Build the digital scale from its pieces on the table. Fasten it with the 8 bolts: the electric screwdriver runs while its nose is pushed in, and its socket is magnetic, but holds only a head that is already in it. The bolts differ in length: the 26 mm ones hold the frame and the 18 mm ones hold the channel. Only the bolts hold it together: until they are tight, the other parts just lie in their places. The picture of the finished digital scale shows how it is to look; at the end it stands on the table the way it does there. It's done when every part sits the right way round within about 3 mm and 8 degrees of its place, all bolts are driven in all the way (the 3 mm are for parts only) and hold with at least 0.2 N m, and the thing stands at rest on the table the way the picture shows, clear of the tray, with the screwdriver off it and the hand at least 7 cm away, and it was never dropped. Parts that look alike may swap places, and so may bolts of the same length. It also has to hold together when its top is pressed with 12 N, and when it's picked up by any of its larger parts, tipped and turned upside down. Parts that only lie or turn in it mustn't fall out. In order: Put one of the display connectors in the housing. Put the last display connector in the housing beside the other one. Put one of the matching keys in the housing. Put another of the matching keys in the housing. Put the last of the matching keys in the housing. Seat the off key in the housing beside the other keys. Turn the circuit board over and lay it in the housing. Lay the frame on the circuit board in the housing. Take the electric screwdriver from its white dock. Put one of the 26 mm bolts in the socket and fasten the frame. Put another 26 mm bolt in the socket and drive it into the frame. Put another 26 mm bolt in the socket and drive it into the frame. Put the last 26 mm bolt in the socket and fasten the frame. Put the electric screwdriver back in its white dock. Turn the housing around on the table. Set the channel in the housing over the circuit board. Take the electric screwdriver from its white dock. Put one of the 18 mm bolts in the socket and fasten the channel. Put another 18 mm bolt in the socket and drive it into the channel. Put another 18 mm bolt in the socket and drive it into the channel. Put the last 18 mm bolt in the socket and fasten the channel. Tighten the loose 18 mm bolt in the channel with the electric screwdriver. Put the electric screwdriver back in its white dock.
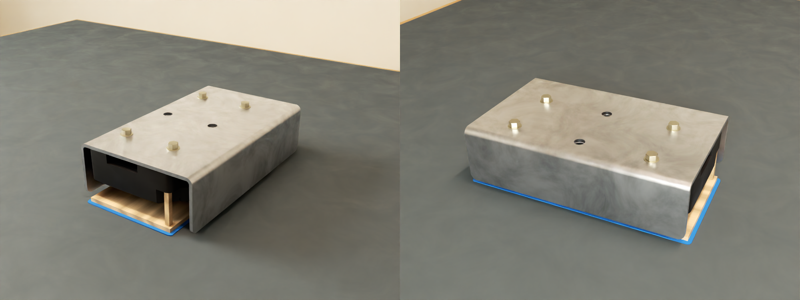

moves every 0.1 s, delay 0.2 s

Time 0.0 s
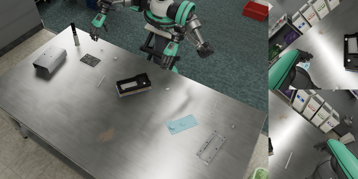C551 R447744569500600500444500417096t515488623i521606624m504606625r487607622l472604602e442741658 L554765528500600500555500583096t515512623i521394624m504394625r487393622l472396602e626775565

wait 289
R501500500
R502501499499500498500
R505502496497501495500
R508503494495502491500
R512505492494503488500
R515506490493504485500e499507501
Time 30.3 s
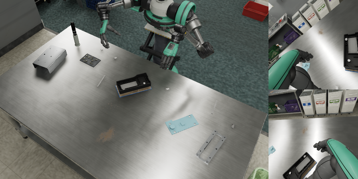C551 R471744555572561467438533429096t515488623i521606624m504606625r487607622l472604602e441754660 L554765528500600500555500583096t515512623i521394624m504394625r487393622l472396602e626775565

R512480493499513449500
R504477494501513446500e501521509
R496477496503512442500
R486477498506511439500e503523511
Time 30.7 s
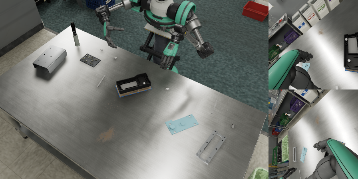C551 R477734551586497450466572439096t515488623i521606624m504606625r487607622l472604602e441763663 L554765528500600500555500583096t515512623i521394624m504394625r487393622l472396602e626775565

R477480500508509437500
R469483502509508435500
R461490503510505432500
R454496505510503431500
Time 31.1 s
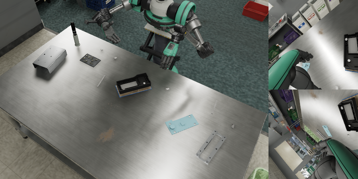C551 R467722550544439434535579450096t515488623i521606624m504606625r487607622l472604602e443773668 L554765528500600500555500583096t515512623i521394624m504394625r487393622l472396602e626775565

R449504507510501431500
R447512510508499430500
R447520512506498430500
R447527513504497431500
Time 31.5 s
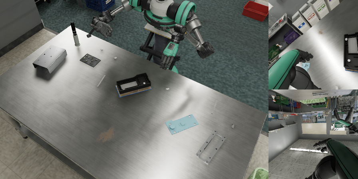C551 R442724552474443422590515458096t515488623i521606624m504606625r487607622l472604602e445782675 L554765528500600500555500583096t515512623i521394624m504394625r487393622l472396602e626775565

R449533515502497432500
R452538517500498433500
R456541519497499435500
R461543521494500438500e511517516
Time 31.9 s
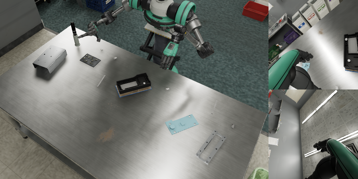C551 R418740558443496418561431461096t515488623i521606624m504606625r487607622l472604602e448788683 L554765528500600500555500583096t515512623i521394624m504394625r487393622l472396602e626775565

R465545522493501441500
R469544523492503444500
R473544523491504447500e509509516
R478543523490506450500e508507516
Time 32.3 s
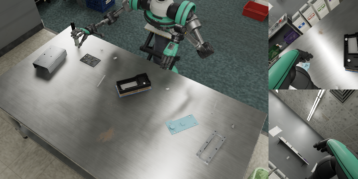C551 R403761567459536416482407469096t515488623i521606624m504606625r487607622l472604602e452794691 L554765528500600500555500583096t515512623i521394624m504394625r487393622l472396602e626775565

R481541523490508455500e507506515
R485539522491508459500
R487536521492508463500e506504512
R490532520493509467500e505502512
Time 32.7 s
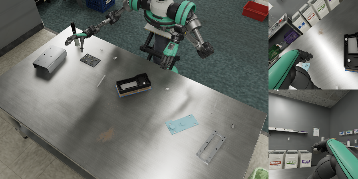C551 R395780577481545413422439486096t515488623i521606624m504606625r487607622l472604602e455797697 L554765528500600500555500583096t515512623i521394624m504394625r487393622l472396602e626775565

R492528519494509471500e504502510
R495525517494508476500e504502509
R496521514495507480500
R498516511497506484500e503501506
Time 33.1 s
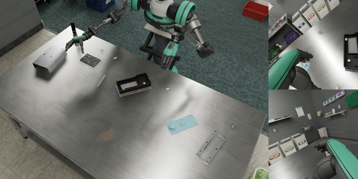C551 R392793585490543410402479501096t515488623i521606624m504606625r487607622l472604602e457798702 L554765528500600500555500583096t515512623i521394624m504394625r487393622l472396602e626775565

R499512509498505488500
R499507506499503493500
R499504503499501497500e499499502
hold
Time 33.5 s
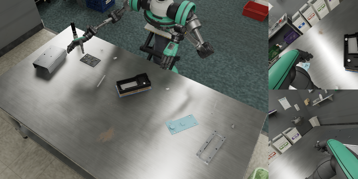C551 R391798589491541409400498509096t515488623i521606624m504606625r487607622l472604602e459799704 L554765528500600500555500583096t515512623i521394624m504394625r487393622l472396602e626775565

hold
hold
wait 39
Ri499500500m500487500r500495501
Ri497500500m500461491r500472499l501485506
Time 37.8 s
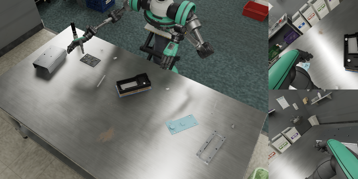C551 R391799589491541409400499509096t515488623i521606624m504606625r487607622l472604602e458799704 L554765528500600500555500583096t515512623i521394624m504394625r487393622l472396602e626775565

Ri495500500m501444468r501440477l505454502
Ri495500500m502455454r502443452l507438477
Rm502479461r505469448l506455454
Rr502494469l504484459
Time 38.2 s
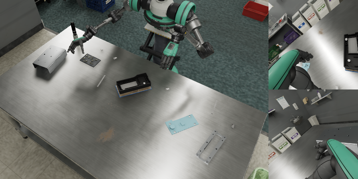C551 R391799589491541409400499509074t515488623i516605624m505548594r489546597l475555602e458799704 L554765528500600500555500583096t515512623i521394624m504394625r487393622l472396602e626775565

Rr500500490l501499482
Rr500500498
Rl501500498
hold
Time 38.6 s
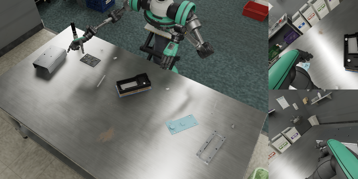C551 R391799589491541409400499509072t515488623i515605624m506543575r490540567l479539561e458799704 L554765528500600500555500583096t515512623i521394624m504394625r487393622l472396602e626775565

Lr500501500
Rl500500499 Li501500500m501500500r500518501l500505503
Rl500500499 Li502500500r501547490l503533506
Li502500500m502500500r502562461l507560489
Lr502542450l507556459
Lr501516459l502527455
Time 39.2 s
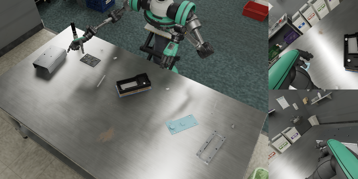C551 R391799589491541409400499509072t515488623i515605624m506543575r490540567l479539560e458799704 L554765528500600500555500583096t515512623i523395624m505394625r488444608l476433607e626775565

Ll501505474
hold
Lr501500498l501500498
Ll501500498
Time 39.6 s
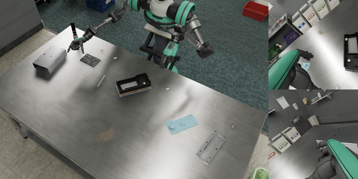C551 R391799589491541409400499509072t515488623i515605624m506543575r490540567l479539560e458799704 L554765528500600500555500583096t515512623i523394624m506394625r490460567l479462563e626775565

Lr500500499
R506497498503501499500t500503501i500497501 Lt500495501i500509501m500506500l500499497
R515492494507503498500 Lt500489501i500514501m500511500
R526484488511504497500i500498501 Lt500489501i501513500m500512500
R537478483516505495500 Lt500487500i501511500m500512500
R543482478519506494500e488493458 Lt500488500i500512500m500512500
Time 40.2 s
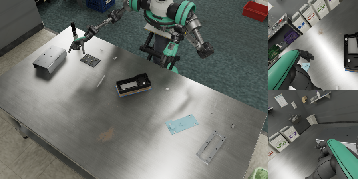C551 R395797587490547412401500512068t515490624i515603624m506543575r490540567l479539560e457799700 L554765528500600500555500583085t515504624i523406625m506402625r490460566l479461560e626775565

R544491473520507495500 Lt500488500i500513500m500512500
R542502469520507495500 Lt500488500i500512500m500512500
R539511466520506495500 Lt500489500i500512500m500512500
R533517466518505495500t500506501i500495501 Lt500490500i500512500m500512500
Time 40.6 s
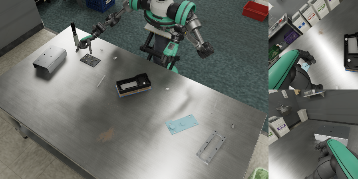C551 R413792578486570430402503522067t515491624i515603625m506543574r490540567l479539560e455797679 L554765528500600500555500583055t515489624i524422625m506418625r490460566l479461560e626775565

R527520469514505496500t500512501i500489501 Lt500491500i500505500m500512500
R522520474511504497500t500512499i500488498e512492464 L500499501t500490500i500505500m500505500
R517519478509503498500t500509495i500490494 Lt500497500m500505500
R514518481507502498500t500508490i500490487 Lt500496500i500502500m500502500
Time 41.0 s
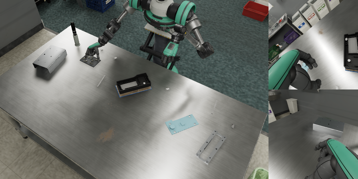C551 R427801565486586450405502531054t515500625i515594626m506543574r490540566l479539560e461794658 L554765528500600500555500583029t515477624i524433625m506433625r490460566l479461560e626775565

R513519482507502498500t500511484i501489485 Lt500498499i500502499m500502499
R512518482507502498500t500510487i501490489 Lt500492498i499504499m500504498r500500498l500500498
R512518482506502498500t501511492i502490495 Lt501488497i499506499m500506498r500500497l501500497
R512519482506502498500t501510497i501491499 Li499505499r500500497
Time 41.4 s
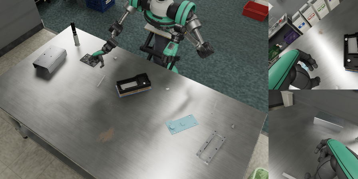C551 R433809557487591461406501534032t516514612i516578610m506543574r490540566l479539560e467791647 L554765528500600500555500583020t515472624i524437625m506436625r490460566l479461559e626775565

R511520482506502498500t502511499i501495500 Lt500504502i501496501m500497502r500500502l500500502
R510521486505502499500i501495500 Lm500495502r500500502l500500502
R506522492503501500500t499497499i500498499r500500499 Lr500500502
R503517497t499502498i501491497m500500497r500500497l500500498 Ll500500501
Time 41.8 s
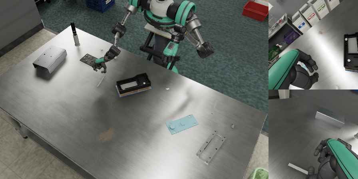C551 R438818550489595471407500537015t517526607i517569608m506543574r490540566l479539560e474787638 L554765528500600500555500583012t516466623i523439625m506438625r490460565l479461558e626775565

Rt500510495i502485493l501500497
R500501501t502517493i504482491m500500497r500500497
Rt502513496i502490496m500500497r500500497l501500497
Rt500493504i498512506m500500502r500500502l500500502
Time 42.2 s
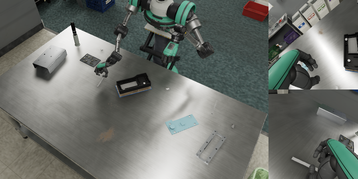C551 R440824548488595472407500538002t517533603i519556603m507543572r490540564l479539558e475787637 L554765528500600500555500583019t515470625i524436625m506436625r490460566l478461560e626775565

Rm500500502r500500502
Ri498511505
Rm500500502r500500502
hold
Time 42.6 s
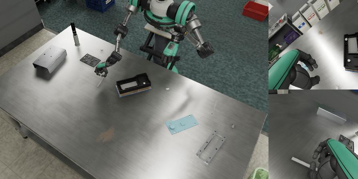C551 R440824548488595472407500538007t518531606i518563607m507543572r490540565l479539559e475788637 L554765528500600500555500583019t515470625i524436625m506436625r490460566l478461560e626775565

hold
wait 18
R499505499
R498513499500500499500
R498519499
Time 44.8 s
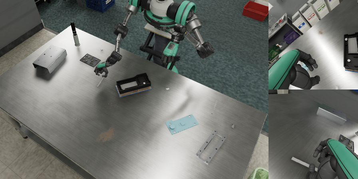C551 R439824548488595472407500538010t518529606i518564608m507543574r490540566l479539559e476787637 L554765528500600500555500583019t515470625i524436625m506436625r490460566l478461560e626775565

R499522499
R501522499500499500500
R501519500
R500512500
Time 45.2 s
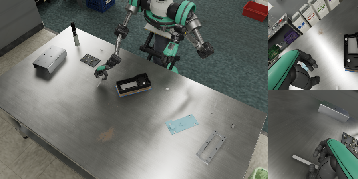C551 R439833548489596472407500538010t518529606i518564608m507543574r490540566l479539559e478789637 L554765528500600500555500583019t515470625i524436625m506436625r490460566l478461560e626775565

R500504500
hold
hold
hold
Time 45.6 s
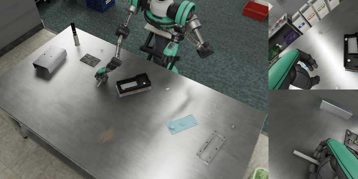C551 R439837548489596472407500537010t518529606i518564608m507543574r490540566l479539559e478789636 L554765528500600500555500583019t515470625i524436625m506436625r490460566l478461560e626775565

R500500500
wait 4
R500501501
R500502501
R500502501
R500502501
R500503501
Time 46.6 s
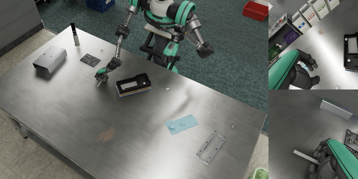C551 R439838548489595472407500537010t518529606i518564608m507543574r490540566l479539559e478789637 L554765528500600500555500583019t515470625i524436625m506436625r490460566l478461560e626775565

R500500500
R500499501
hold
R500500500
hold
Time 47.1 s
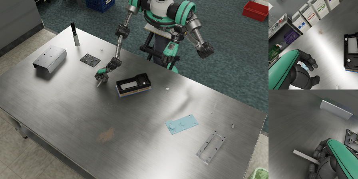C551 R439838548489596472407500537010t518529606i518564608m507543574r490540566l479539559e478789637 L554765528500600500555500583019t515470625i524436625m506436625r490460566l478461560e626775565

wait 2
Rt500503500i500497500
R500500501t500501500i500498499
Rt500504499i500496498m500500498r500501498l500501498
Rt500506498i501495498m500500497r500500497l500500497
Ri501495498m500500497r500500497l501500497
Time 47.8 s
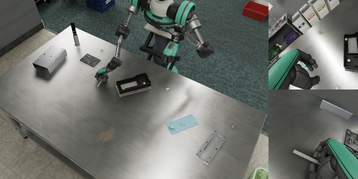C551 R439838548489595472407500537007t518531606i518562607m507543574r490540566l479539559e478790637 L554765528500600500555500583019t515470625i524436625m506436625r490460566l478461560e626775565

Rm500500497r500500497l501500497
Rt500501500i500499500m500500497r500500497
R500500500t500502500i500497500m500500497r500500497l500500498
Rm500500497r499500497l500500498
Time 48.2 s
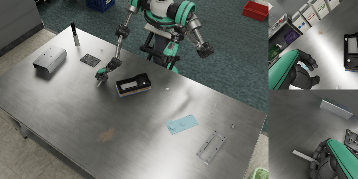C551 R439838548489595472407500537000t518536604i519558605m507543569r491540562l479539555e478790637 L554765528500600500555500583019t515470625i524436625m506436625r490460566l478461560e626775565

R500501500t501504499i501496499m500500497l500500498
Ri501496499m500500497r500501497l500501498
Rt501505498m500500497
R500501500t500505498m500501498l500501499
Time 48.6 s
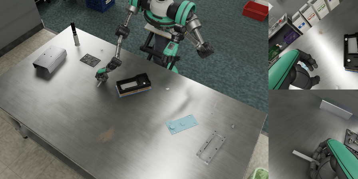C551 R439838548489595472407500537000t518536605i519557606m507543565r490540558l479540553e478789637 L554765528500600500555500583019t515470625i524436625m506436625r490460566l478461560e626775565

Ri500495498r499501499l500501499
R500501500m500501499
Rm500501499r500501499l500501499
Rr500502499
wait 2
Re518509498
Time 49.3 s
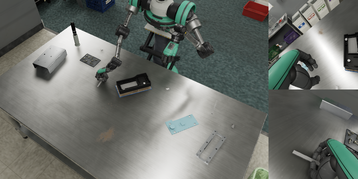C551 R439838548489595472407500537000t518536605i519557607m507545563r490543556l478542551e478790637 L554765528500600500555500583019t515470625i524436625m506436625r490460566l478461560e626775565

hold
Rt501506498
Ri501495498
hold
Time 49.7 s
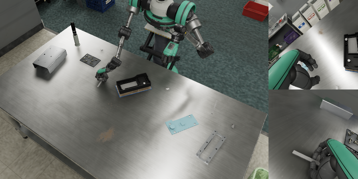C551 R439838548489595472407501537000t518536606i519557607m507545563r490543556l478542551e483792636 L554765528500600500555500583019t515470625i524436625m506436625r490460566l478461560e626775565

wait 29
R500497500 L498497502
R500489500e493497501 L494491505501499499500e497488494
R500481500500499501500t500506497i501494497 L490483510502499498500e495478489
R502477502500497501500 L486475516502499498500e488472486
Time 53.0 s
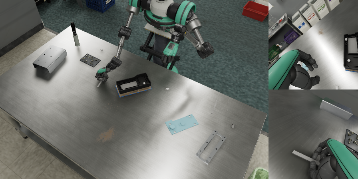C551 R439837548489596472407501537000t518537606i519557607m507545563r490543556l478542551e481791637 L553764528500600500555500583019t515470625i524436625m506436625r490460566l478461560e625773564

R507474506500493501500e490507513 L484470520503498497500e482467486
R511469512501486503500 L482467521503498497500e480462487
R516464517501480505500 L481467522503498497500e484455490
R519462521501477506500 L482468523503498497500e489450493
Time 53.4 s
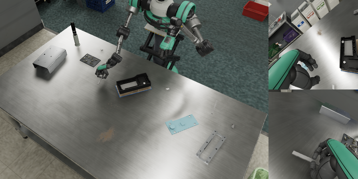C551 R441826550489595472404498530000t517537606i519557607m507545563r490543556l478542551e477794642 L547753535504600504553494585019t515470625i524436625m506436625r490460566l478461560e619759557

R521462521501475507500 L482468523503498497500e488449497
R522462517501475508500e487507525 L478469520504497497500e483452501
R521461514500476509500 L474471519504497498500e478455504
R519464513498476511500t501506497e486501522 L471475519504497498500e474460506
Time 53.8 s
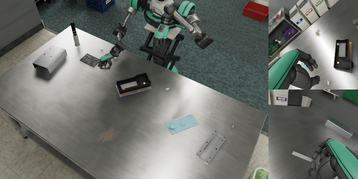C551 R449810558490595469401488495000t517537606i519557607m507545563r490543556l478542551e469799655 L538739545509599509550488586019t515470625i524436625m506436625r490460566l478461560e612737556

R519466512496477513500 L468479518503497498500e473462508
R518473511496479514500e483504520 L463486515503497498500e471466511
R516466507493479514500 L460486513503497499500e473463516
R516474507493480514500 L460497511504497499500e472471516
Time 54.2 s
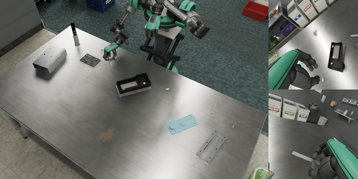C551 R458794564485591461412470463000t517537606i519557607m507545563r490543556l478542551e463798665 L525729553513598515545481587019t515470625i524436625m506436625r490460566l478461560e600719559

R514470505490481515500 L459499509503497501500e474472518
R514474504488481514500 L460506506502496501500e473480516
R513478502486482513500 L461513502502497501500
R510478500484483513500 L461518499502497502500
